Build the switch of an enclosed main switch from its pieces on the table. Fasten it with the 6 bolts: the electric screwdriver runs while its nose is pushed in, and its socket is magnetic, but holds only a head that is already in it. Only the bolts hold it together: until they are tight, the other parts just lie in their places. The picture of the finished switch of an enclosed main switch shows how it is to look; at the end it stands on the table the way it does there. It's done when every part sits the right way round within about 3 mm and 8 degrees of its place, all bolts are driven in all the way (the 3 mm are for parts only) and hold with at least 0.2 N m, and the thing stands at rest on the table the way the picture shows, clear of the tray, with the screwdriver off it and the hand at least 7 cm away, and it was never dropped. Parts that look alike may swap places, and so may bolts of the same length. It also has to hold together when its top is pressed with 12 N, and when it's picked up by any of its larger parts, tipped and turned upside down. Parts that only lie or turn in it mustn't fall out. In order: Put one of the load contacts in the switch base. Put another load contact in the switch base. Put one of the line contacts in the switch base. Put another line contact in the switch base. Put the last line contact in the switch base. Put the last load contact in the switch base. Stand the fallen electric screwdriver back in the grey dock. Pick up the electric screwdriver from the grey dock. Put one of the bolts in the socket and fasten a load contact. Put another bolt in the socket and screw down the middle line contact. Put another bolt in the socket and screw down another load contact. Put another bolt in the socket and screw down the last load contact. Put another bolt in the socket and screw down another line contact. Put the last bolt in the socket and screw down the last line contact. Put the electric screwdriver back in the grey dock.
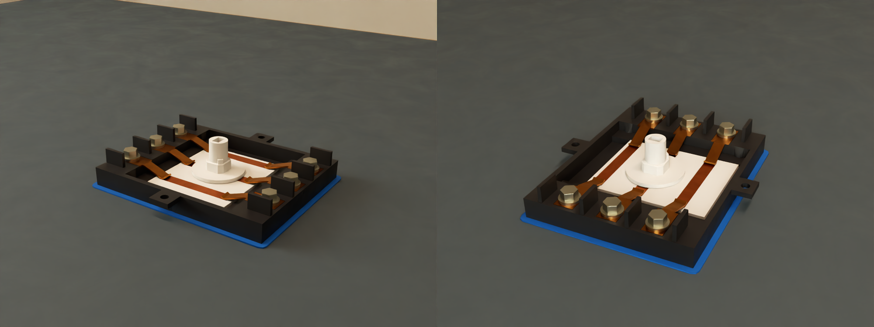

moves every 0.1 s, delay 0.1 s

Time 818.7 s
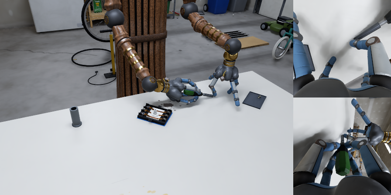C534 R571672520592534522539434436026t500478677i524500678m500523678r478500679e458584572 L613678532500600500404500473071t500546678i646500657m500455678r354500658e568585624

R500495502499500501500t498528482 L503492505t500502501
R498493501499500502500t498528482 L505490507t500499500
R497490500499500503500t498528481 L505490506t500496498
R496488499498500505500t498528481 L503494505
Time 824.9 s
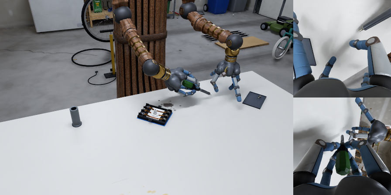C534 R567661519584551520551439440026t500477677i524500678m500523678r479500679e467584592 L615673535500600501404501473070t500545677i646500658m500455678r354500658e567585626

R498492494t498527482 L502499500500507500500
R497486488499501502500t498527482 L506499499499514500500t500498500m500502500
R494479481499501503500t498527482 L509500498499522500500t500495499i497500502m500506498r502500502
R493471475498500503500t498527482 L512499497500529500500t500491496i493500506m500513495r506500505
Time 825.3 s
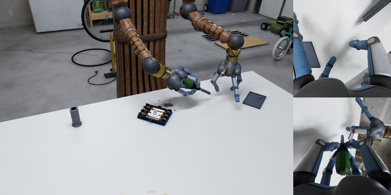C534 R566656513583553518552440440026t500477677i524500678m500523678r479500679e466585590 L618673534500600500400500495065t500543677i645500658m500458677r354500658e568585625

R492465470498500504500t498527482 L515499496500535500500t500485493i492500506m500522490r507500506
R491463468498501504500t498527482 L516499497500538500500t500486493i492500506m500520490r508500506
R489464467497501504500t498527482 L517499497500540500500t500483490i492500506m500524486r508500506
R485465468497501505500t498527482 L517499497500540500500t500509501i507500494m500493494r493500494
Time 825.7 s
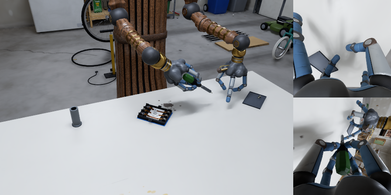C534 R562641499579560516556441441026t500477677i524500678m500523678r479500679e461585581 L625673533500600500414500551025t500525668i636500665m500481665r363500665e572585621

R481463469497502506500t498527482 L517499497500540499500t500511498i509500493m500483501
R478464470496502507500t498527482 L517498496500540499500t500509497m500483501
R475466471495501508500t498527482 L516498497500539500500t500501495i505500496m500490501r497500497
R470470473495501509500t498527482 L516498497500539500500t500497496m500499498
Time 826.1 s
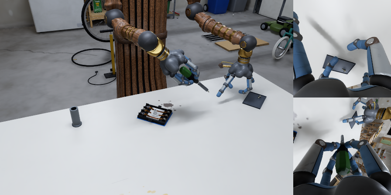C534 R552626485571569510561445443026t500477677i524500678m500523678r479500679e456584572 L633673531500600500460500592046t500533665i645500658m500468663r354500658e577584616

R465475477495502510500t498527482 L516499497500540500500
R460481484494503511500t498527482 L517498497500540499500t500497499m500503500e515497492
R456488492493503512500t498527482 L517498496500540499500t500499499i499500501m500505498r501500501
R455495501494502512500t498527482 L517498497500540500500t500495497i494500505m500511494r506500505
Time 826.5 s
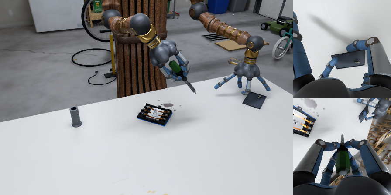C534 R534618476559581500568451445026t500477677i524500678m500523678r479500679e455584571 L641673529500600501522499598042t500531663i646500658m500469663r354500658e582583613

R455503509494502511500t498527482 L516498496500540500500t500489492i492500506m500519488r508500506
R456511515494502510500t498527482m500463474 L516498497500539500500t500489493i492500506m500517489r508500506
R458518520495502510500t498527482e531499543 L517498497499539500500t500488493i492500506m500517490r508500506
R461523524496502509500t498527482 L517499497499540500500t500494499i492500506m500508498r508500505
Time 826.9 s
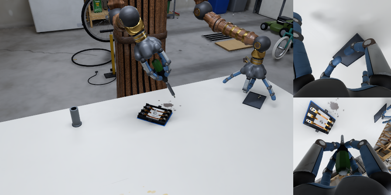C534 R514622481546588490573456447026t500477677i524500678m501523678r479500679e466585588 L649673528500600501575500566011t500519655i637500664m500488651r363500664e588581609

R465526528497502508500t498527482 L518499497500540499500t500495499i492500505m500506500r508500505
R469529530497501507500t498527483r538499473 L516499497500540499500t500498503i492500505m500500505r508500505
R472530529497501507500t498527483 L516498497500539500500t500498502i492500505m500500504r508500505
R479524524498501505500t498527483e518491528 L512498498500531500500t500506508i514500490m500486511r487500492
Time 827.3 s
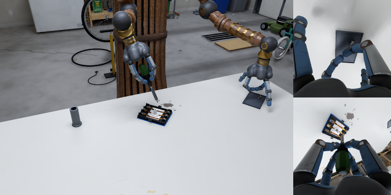C534 R500635493537592484576461448026t500477677i524500678m501523678r479500679e477581608 L657673526500600501600500510003t500514656i627500671m500492654r373500671e595579606

R490512514t498527483e515494513 L506498500499515499500i518500487r485500489
Rt498527482e512497501 Lt500506505i518500487r485500489
R499500501t498527482e511497497 L498499500500500500500r491500493
R499500501500500501500t498527482e511497497
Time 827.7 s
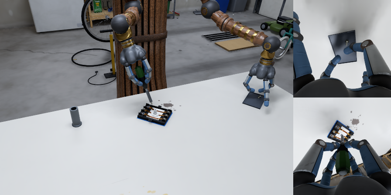C534 R497638496535592484576462448026t500477677i524500678m501523678r479500679e484578611 L659673526500600500600500496021t500521663i646500658m500480662r357500660e596578606

R497501503t498527483e511497500 L501499500500503500500m500501500
R491507510499500502500t498527483 L505499500500513500500t500498498i498500502m500503498r502500502
R488511515499501502500t498527483 L508498499500520500500t500496497i494500505m500506496r506500505
R491508511t498527483e510494508 L507498499500517500500t500493496i492500507m500509494r508500507
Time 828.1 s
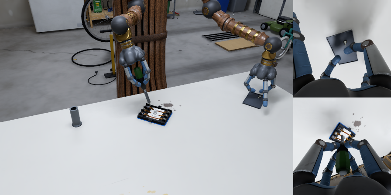C534 R494642499533593483577463448026t500477677i524500678m501523678r479500679e488576614 L661673525500600501598500478018t500519661i645500659m500482661r356500659e599578605

R495503506500500501500t498527483 L504498500500510499500t500495497i492500507r508500506
Rt498527483e505498499 L501499500500504499500t500497499i492500506m500505498r508500506
Rt498527483 L499499500499501500500t500504504i506500494m500494506r493500494
Rt498527483 Li508500493
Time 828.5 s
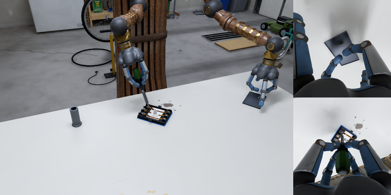C534 R494643500532593483577464448026t500477677i524500678m501523678r479500679e491575615 L662673525500600500595500469007t500515660i636500666m500488658r363500665e600577604

Rt498527483 L499498501500500500500i510500492m500493505
Rt498527483
Rt498527483
Rt498527483
Rt498527483
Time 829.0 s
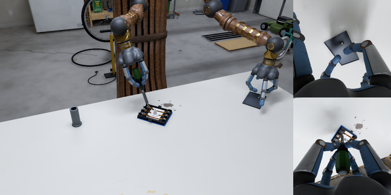C534 R493643500532593483577464448026t500477677i524500678m501523678r479500679e491575615 L662673525500600500595500469018t500519663i646500658m500481663r354500658e600577604

Rt498527483
Rt498527483
R498499501t498527483
Rt498527483
Rt498527483
Rt498527483
Rt498527483
Rt498527483
Rt498527483
Rt498527483
Rt498527483
Rt498527483
Rt498527483
Rt498527483
Rt498527483
Rt498527483
Rt498527483
Rt498527483
Rt498527483
Rt498527483
Rt498527483
Rt498527483
Rt498527483
Rt498527483
Rt498527483
Rt498527483
Rt498527483
Rt498527483
Rt498527483
Rt498527483
Rt498527483
Rt498526483
Rt498526483
Rt498527483
Rt498527483
Rt498526483
Rt498526483
Rt498526483
Rt498526483
Rt498526483
R499499501t498526483
R500501502t498526483
R500503504t498526483
R501505506t498526483e509497502
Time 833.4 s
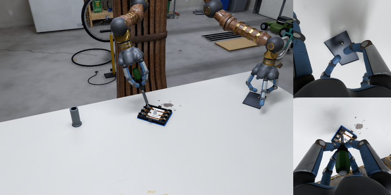C534 R494644501532593483577464448026t500477677i524500678m501523678r479500679e491575616 L662673525500600500595500469018t500519663i646500658m500481663r354500658e600577604

R501505506t498526483
R500503503t498526483
R500502501t498526483
R499502501t498526483
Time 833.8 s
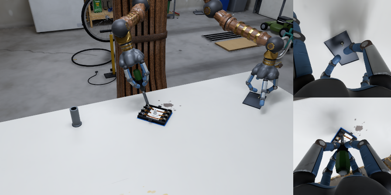C534 R495646503532593483577464448026t500477677i524500678m501523678r479500679e494574616 L662673525500600500595500469018t500519663i646500658m500481663r354500658e600577605

R498501501t498526483
R497501502t498526483
R496501502t498526483
R496500502t498527483
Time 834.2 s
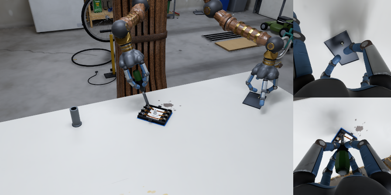C534 R494647503532593483577464448026t500477677i524499678m501523678r479500679e493574617 L662673525500600500595500469018t500519663i646500658m500481663r354500658e600577604

R495499501t498526483
R495499502t498527483
R495499502t498527483e503500498
R496498501t498527483
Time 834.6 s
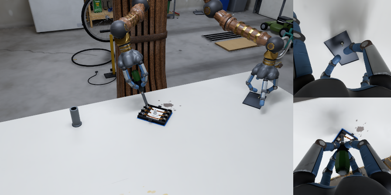C534 R493647503532593483577464448026t500477677i524499678m501523678r479500679e494574617 L662673525500600500595500469018t500519663i646500658m500481663r354500658e600577605

Rt498527483
R498498501t498527483
Rt498527483
R499498501t498527483
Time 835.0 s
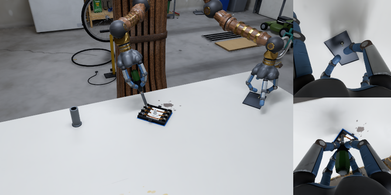C534 R492647504532593483577464448026t500477678i524499678m501523678r479500679e494574617 L662673525500600500595500469018t500519663i646500658m500481663r354500658e600577605

Rt498527483
R500499500501500501500t498527483
R502499499501500502500t498527483
R505498498502500504500t498527483
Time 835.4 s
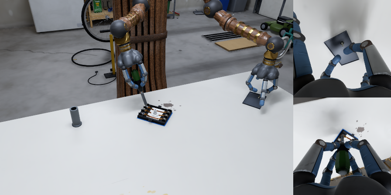C534 R493647503530594484578466447026t500477678i524499678m501523678r479500679e494574616 L662673525500600500595500469018t500519663i646500658m500481663r354500658e600577605

R506497497503500506500t498527483
R508496496503500507500t498527483
R508497496503500507500t498527483
R509497496504500507500t498527483
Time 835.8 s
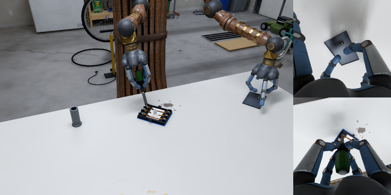C534 R496646502520597488581477446026t500477678i524499678m501523678r479500679e492575614 L662673525500600500595500469018t500519663i646500658m500481663r354500658e600577605

R509497495504500508500t498527483
R509497495503500508500t498527483e499503486
R510498496503499507500t498527483e504501485
R510498496503500507500t498527483
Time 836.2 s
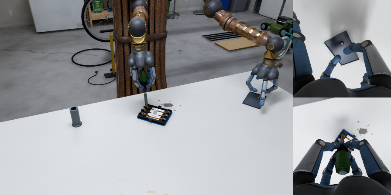C534 R500646499508600494583490445026t500477678i524499678m501523678r479500679e491577608 L662673525500600500595500469018t500519663i646500658m500481663r354500658e600577605

R508499497503500506500t498527483
R504499499502500504500t498527483
R500499500t498527483
Rt498527483
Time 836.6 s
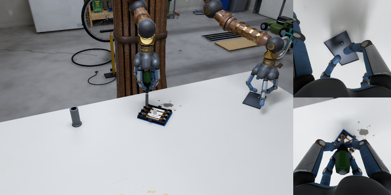C534 R503646498500600497583498445026t500477678i524499678m501523678r479500679e490578604 L662673525500600500595500469018t500519663i646500658m500481663r354500658e600577605

Rt498527483 L499499501
Rt498527483
R499499500t498527483m499463475
Rt498527483
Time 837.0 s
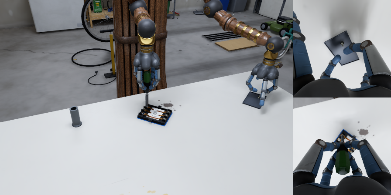C534 R503646498501600497583498445026t500477678i524500678m501523678r479500679e490578604 L662673525500600500595500469018t500519663i646500658m500481663r354500658e600577605

Rt498527483
Rt498526483
Rt498527483
Rt498527483
Rt498527483
Rt498527483
Rt498527483
Rt498527483
Rt498527483
Rt498527483
Rt498527483
Rt498527483
Rt498527483
Rt498526483
Rt498526483
Rt498527483
Rt498527483
Rt498527483
Rt498526483
Rt498526483i465500476
Rt498527483
Rt498527483
Rt498527483
Rt498526483r538500473
Rt498526483
Rt498527483
Rt498527483
Rt498526483
Rt498526483m500463474
Rt498526483
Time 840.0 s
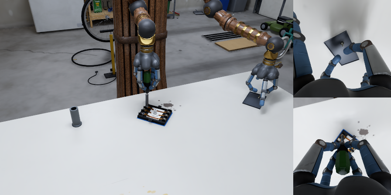C534 R503646498501600497583498445026t500477677i524500678m500523678r479500679e490578604 L662673525500600500595500469018t500519663i646500658m500481663r354500658e600577605

Rt498526483
Rt498526483
Rt498526483
Rt498526483
Rt498526483
Rt498526483
Rt498526483
Rt498526483
Rt498526483
R498499501t498526483
R498500501t498526483
